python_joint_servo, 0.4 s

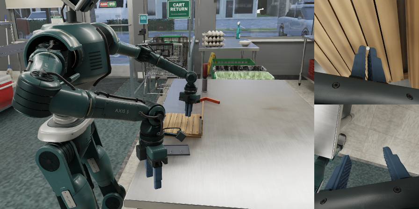R joints 79 72 -103 114 77 -70 15, 375 -335 151, 0 0 -100, 50 -87 0, 56. L joints 58 60 -82 67 91 -69 62, 453 449 66, -7 -12 -99, 85 -53 0, 6. Torso joints 474. Base. Camera 496 -1068 631, -13 94 -32, 99 13 -2
right.servo_j([1.383, 1.263, -1.793, 1.993, 1.343, -1.230, 0.256])
right.gripper.move(0.056)
left.servo_j([1.005, 1.052, -1.428, 1.168, 1.589, -1.201, 1.085])
left.gripper.move(0.006)
torso.move(0.474)
base.move(0.000, 0.000, 0.000)

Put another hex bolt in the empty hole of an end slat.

right.servo_j([1.387, 1.265, -1.791, 1.995, 1.347, -1.236, 0.255])
left.servo_j([1.053, 1.065, -1.476, 1.011, 1.467, -1.063, 0.811])
left.gripper.move(0.000)
torso.move(0.472)
